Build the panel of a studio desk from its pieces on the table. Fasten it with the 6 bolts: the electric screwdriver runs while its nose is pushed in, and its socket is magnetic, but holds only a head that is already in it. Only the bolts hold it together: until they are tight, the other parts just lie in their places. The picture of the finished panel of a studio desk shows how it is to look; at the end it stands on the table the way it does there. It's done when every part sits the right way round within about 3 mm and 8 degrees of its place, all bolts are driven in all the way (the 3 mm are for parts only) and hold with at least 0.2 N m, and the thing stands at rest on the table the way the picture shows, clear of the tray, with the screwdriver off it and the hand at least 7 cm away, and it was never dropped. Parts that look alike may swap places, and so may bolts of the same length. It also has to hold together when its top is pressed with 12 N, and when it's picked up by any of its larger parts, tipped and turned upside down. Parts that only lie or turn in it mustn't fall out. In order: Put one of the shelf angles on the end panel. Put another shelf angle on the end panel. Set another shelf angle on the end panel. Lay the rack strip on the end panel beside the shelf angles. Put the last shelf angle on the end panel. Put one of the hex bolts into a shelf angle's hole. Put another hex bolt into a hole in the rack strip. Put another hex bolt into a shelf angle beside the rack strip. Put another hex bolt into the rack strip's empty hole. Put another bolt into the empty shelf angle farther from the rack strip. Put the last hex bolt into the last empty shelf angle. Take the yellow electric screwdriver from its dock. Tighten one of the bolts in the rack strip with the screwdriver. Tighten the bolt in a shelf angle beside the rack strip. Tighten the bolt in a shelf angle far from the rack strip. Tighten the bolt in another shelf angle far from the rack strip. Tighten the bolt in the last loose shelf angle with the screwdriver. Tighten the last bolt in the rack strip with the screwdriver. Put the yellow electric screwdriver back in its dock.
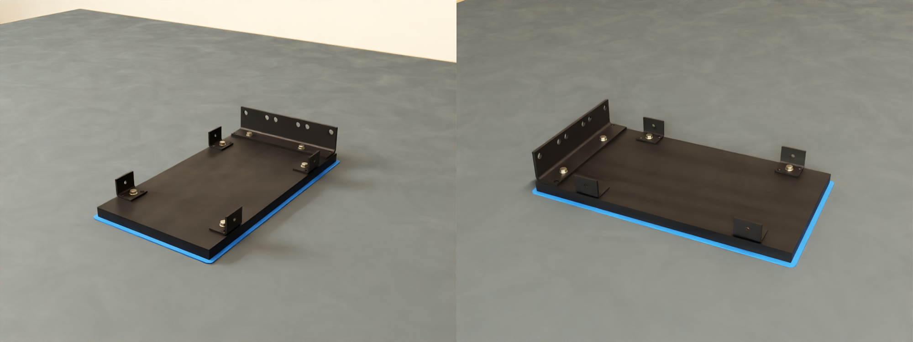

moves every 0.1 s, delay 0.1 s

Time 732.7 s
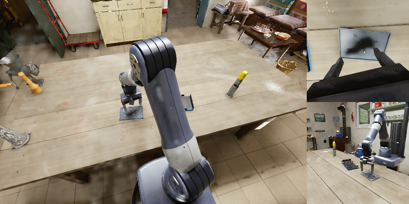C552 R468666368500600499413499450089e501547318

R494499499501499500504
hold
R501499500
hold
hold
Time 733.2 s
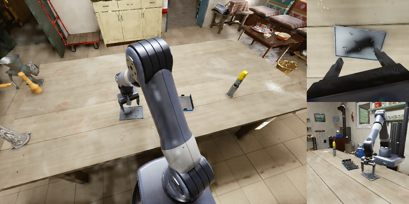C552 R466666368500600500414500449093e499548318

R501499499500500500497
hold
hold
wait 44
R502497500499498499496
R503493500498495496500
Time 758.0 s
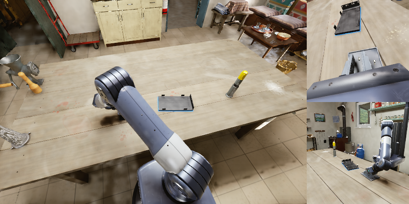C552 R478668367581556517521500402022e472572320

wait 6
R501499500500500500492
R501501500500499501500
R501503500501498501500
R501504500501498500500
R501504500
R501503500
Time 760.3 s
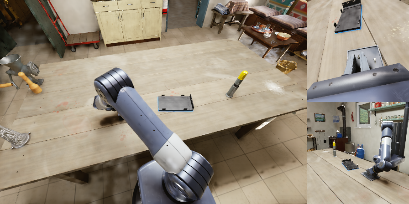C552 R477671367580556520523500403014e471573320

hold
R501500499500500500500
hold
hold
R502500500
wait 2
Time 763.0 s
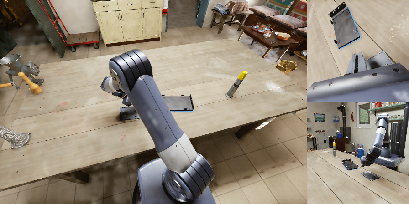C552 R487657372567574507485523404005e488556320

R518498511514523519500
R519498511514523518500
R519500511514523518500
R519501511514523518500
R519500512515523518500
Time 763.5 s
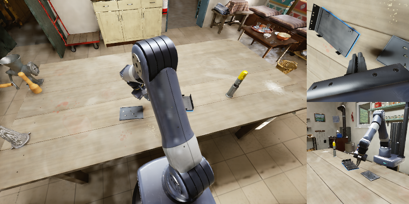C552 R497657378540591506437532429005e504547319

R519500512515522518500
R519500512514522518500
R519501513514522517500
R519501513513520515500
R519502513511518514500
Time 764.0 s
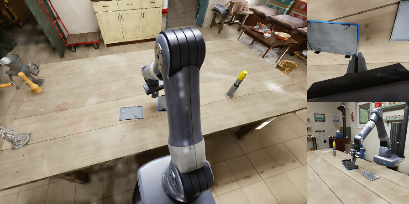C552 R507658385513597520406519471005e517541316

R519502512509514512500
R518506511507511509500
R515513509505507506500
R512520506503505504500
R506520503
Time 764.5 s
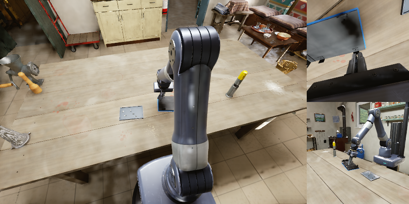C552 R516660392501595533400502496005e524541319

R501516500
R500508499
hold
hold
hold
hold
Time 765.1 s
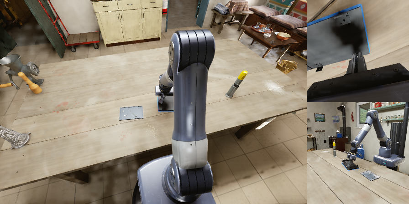C552 R518668393499594534400500499005e525545323

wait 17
R500500500
R500501500
hold
R500501499
hold
R500502499
R499502499500500500500
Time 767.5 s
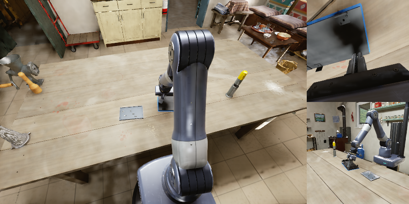C552 R518668393500594534400500499005e524545323

hold
R500502498
R500502498
hold
hold
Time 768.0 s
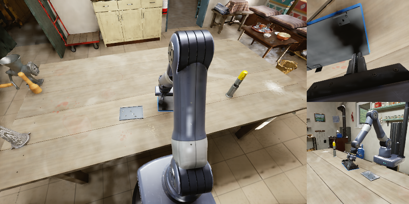C552 R518669393500594535400500499005e524545324

hold
hold
R500501498
hold
R500501498
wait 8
R500501498
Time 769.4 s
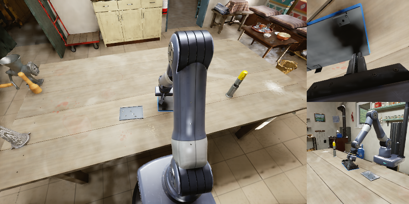C552 R518670393500594535400500499005e524545324

R501502498500500500515
R501502498500500500506
hold
hold
hold
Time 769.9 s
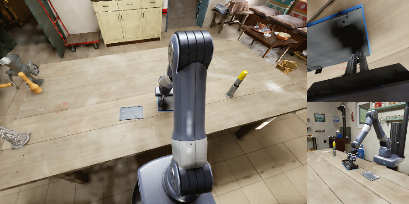C552 R518670393500594535400500499011e524546324

R500497500
R500494499
R500492499
R500491499
R500491500
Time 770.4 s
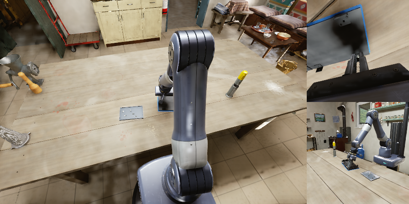C552 R518668393500594535400500499011e524545323

R501492500
R501495500
hold
hold
R500500499
hold
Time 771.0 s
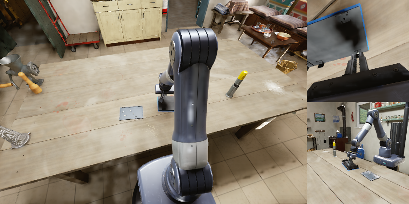C552 R518665393500594535400500499011e525543321

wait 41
R499498499
R495495497499499501500
R491494493498500502500
R485495489497503504500
R480497485495507508505
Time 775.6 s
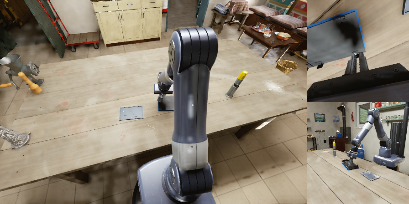C552 R515664391498594533400498500011e524542320

R479500484492513512500
R479501485490517514500
R480502485489518516500
R481502485488520517500
R482501486487520518500
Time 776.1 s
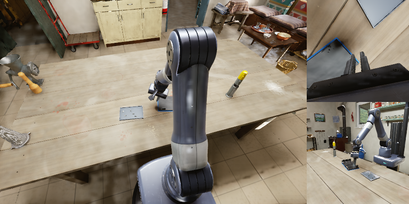C552 R503664382482596520407476529016e523541318

R481500486487521519500
R482499486487520518500
R482499487486519518505
R482499488485519519500
R482499488485519519500
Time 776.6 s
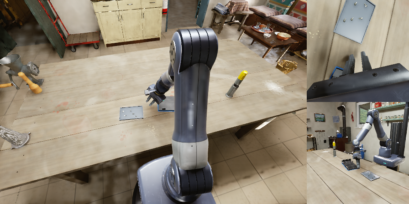C552 R494664376457590508434463565021e525543321

R482499488485519518500
R482499488485518518500
R482498488485518518500
R482497489485518518500
R483497489485517517500
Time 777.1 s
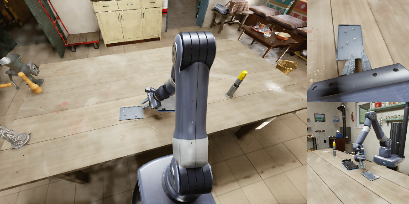C552 R482663369429570505479473594021e527547326

R484498490485515515504
R484499489487512513500
R483500488490509511500
R482502487492505508497
R484505487494502505500
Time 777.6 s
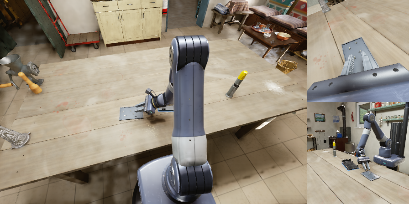C552 R474663364416554508505493600025e526552331

R490510491496500502500
R497514496
R500509499
hold
hold
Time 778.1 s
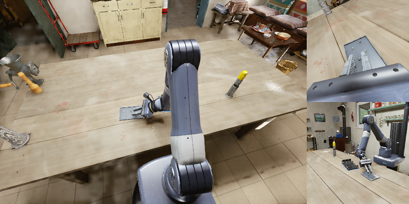C552 R469668360414550506507500600022e523556336

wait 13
R501501499500500500492
R500503499
R500504500
R500504500
R500503500
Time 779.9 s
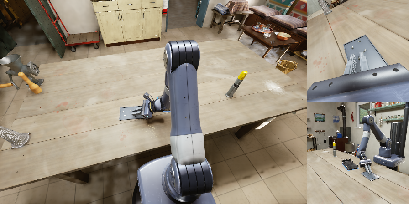C552 R469669360414551506507500600014e522557337

R500502500
R500502500
hold
hold
hold
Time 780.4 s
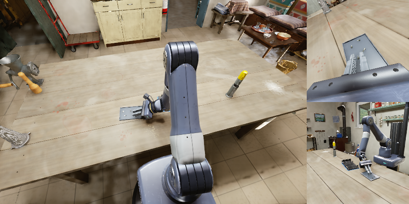C552 R469671360414551506507500600014e522559338

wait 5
R501499499500500500487
hold
hold
R500500500
hold
hold
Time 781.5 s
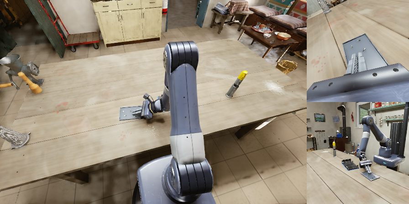C552 R469671360414550506507500600006e522559338

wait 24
R501495500
R502488500
R506481501
R512477503500500498500
R519477504500500495500
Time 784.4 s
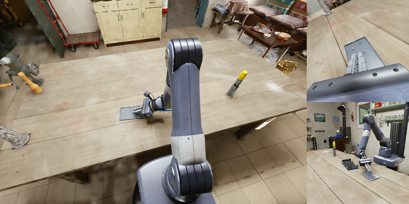C552 R471665361414551506507500600006e524555335

R526479504500500491500
R533484504500499487500
R538490505499499483500
R541494506499499480500
R543497506499499478500
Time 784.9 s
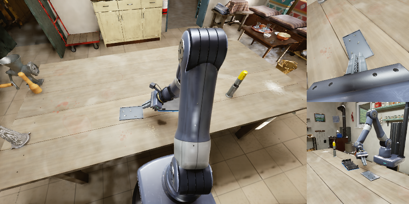C552 R487656364428569505506499600006e530543321

R545499507499498477500
R546500509499498477500
R547501509499499477500
R545503508500499476500
R544503508500499476500
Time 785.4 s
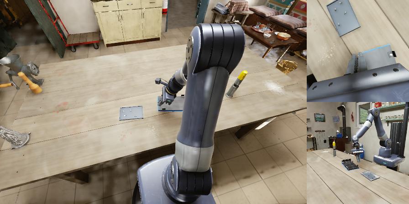C552 R512656368463593502503499600006e533537313

R543502508499499477500
R545501509499499477500
R546502507499498476500
R546503506499498477500
R545504505499499480500
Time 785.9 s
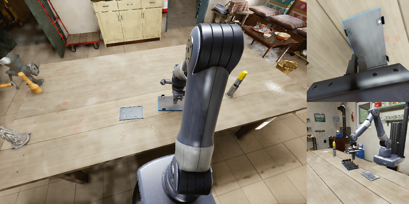C552 R534657372500600501501499600006e533538313

R542505505499499484500
R538507505499499489500
R532511505500499492500
R524516503500500495500
R514517501
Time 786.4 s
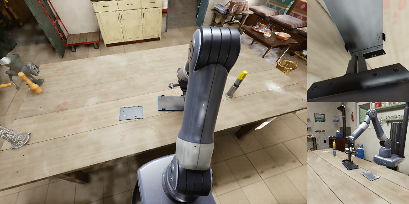C552 R557662376527596500499500600006e536541319

R506516501
R502512500
R500505500
R500501499
hold
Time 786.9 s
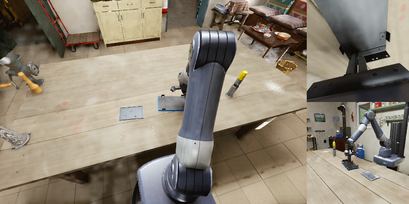C552 R560668376528596500499500600006e537545324

R500500499
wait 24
R499500499
R500501499
R501502499
hold
hold
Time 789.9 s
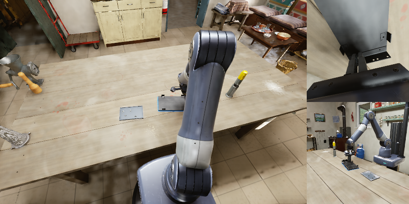C552 R560669376528596500499500600006e537545324

R500500499
hold
R500500499
hold
hold
R500501500
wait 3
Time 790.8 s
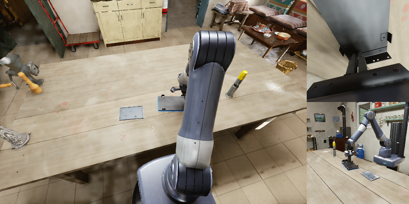C552 R560669376528596500499500600006e537546325

hold
R500500499
hold
hold
hold
hold
hold
hold
hold
hold
hold
R500499500
hold
R500500499
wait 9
R500500499
R500501499500500500514
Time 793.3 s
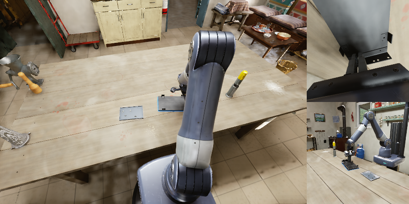C552 R560669376528596500499500600006e537546325

R500501499500500500504
hold
R500498500
R500496500
R500493500
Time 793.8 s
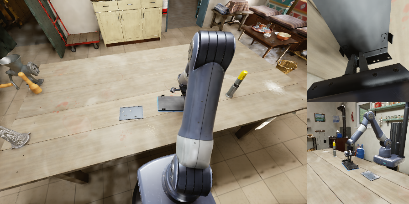C552 R559669376528596500499500600010e537546325

R500491499
R500491499
R501493499
R501495500
hold
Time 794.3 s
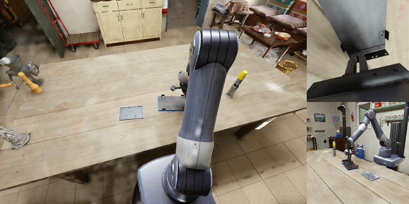C552 R560666376528596500499500600010e537544322

hold
hold
hold
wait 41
R500499499
R496495499
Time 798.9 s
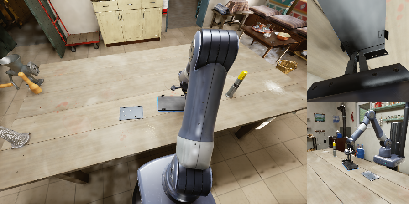C552 R560665376528596500499500600010e537544322

R490489500
R480487499499498502500
R469488497498497504505
R460491495496495507500
R454496493494492510500
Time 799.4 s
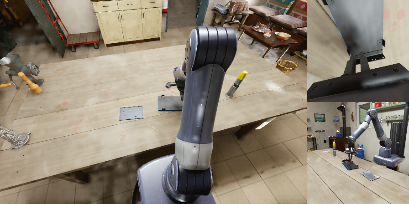C552 R549660375524597499496502600015e534541319

R453499493492490514500
R453499494490488517500
R455498496489486519500
R454497496488486520504
R453497495488486520500
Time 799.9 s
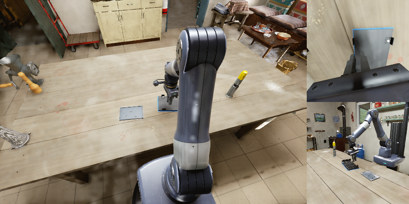C552 R523659372498599484471515595015e529542320

R450497494488485521500
R449498493488485521500
R451499492488485521500
R452500492489486520500
R451500494488486520504
